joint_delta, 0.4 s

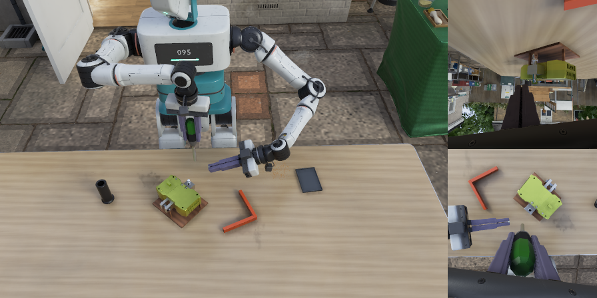R joints 105 7 -86 84 -75 98 88, 424 31 284, -1 0 -100, -16 -99 0, 32. L joints 29 53 -48 96 -52 55 -75, 425 90 115, 3 -94 -33, 98 9 -17, 2. Torso joints 352. Base. Camera 1278 155 1173, -67 -2 -75, 1 100 -3

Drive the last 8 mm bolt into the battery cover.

R495499496503495494503468 L499436501499471473424498 B500500500
